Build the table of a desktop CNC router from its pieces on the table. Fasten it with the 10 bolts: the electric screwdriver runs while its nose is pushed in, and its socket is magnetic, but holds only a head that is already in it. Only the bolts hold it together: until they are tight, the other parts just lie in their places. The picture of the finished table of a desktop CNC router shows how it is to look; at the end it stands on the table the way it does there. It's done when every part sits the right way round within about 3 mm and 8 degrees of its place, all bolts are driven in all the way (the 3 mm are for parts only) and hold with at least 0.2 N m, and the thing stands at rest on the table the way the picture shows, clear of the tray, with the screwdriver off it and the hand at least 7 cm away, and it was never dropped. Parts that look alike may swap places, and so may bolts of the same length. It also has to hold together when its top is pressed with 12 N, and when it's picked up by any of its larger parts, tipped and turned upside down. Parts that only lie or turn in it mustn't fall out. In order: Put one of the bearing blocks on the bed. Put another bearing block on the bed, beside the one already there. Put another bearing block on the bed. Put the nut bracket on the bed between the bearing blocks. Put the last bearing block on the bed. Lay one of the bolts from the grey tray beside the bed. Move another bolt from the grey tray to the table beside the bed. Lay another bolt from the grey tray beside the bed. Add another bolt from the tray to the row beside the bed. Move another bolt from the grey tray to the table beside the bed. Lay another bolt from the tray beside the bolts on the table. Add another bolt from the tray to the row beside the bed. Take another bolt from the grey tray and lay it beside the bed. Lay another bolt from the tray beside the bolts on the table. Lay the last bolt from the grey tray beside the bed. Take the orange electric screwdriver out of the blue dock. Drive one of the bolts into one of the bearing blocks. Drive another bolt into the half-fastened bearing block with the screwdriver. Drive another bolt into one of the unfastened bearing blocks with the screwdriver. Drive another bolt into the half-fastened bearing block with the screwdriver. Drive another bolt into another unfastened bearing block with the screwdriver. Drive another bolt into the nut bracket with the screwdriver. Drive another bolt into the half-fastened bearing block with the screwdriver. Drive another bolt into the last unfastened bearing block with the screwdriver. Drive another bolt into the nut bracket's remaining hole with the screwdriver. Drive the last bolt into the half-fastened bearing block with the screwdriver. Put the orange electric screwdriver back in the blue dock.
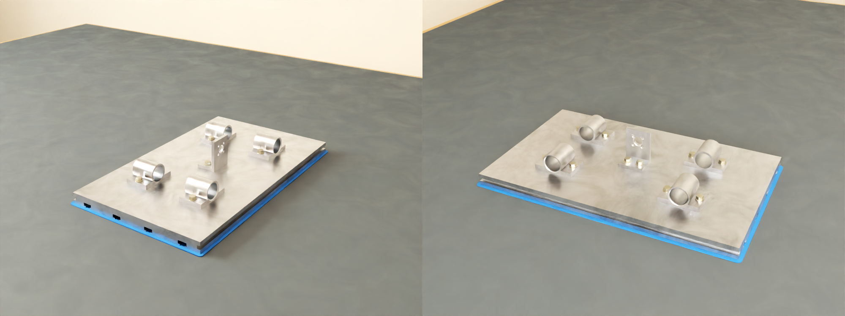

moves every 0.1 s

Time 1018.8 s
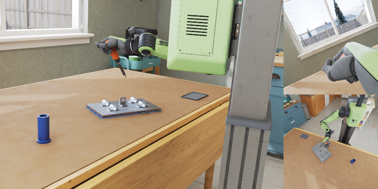C514 R456548601413545481465471589000t535564602i520538568m505537567r491535561e577554601

R495502490501497502500
R496502491501498502500
R497501493i501509489
R499500496501499500500
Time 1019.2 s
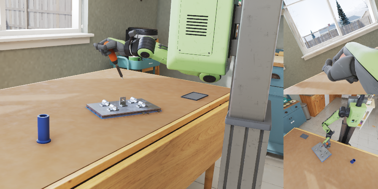C514 R454549598412542479464469588000t535564602i520538568m506537567r491535561e575561595

hold
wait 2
Rr499507493
R501500499
hold
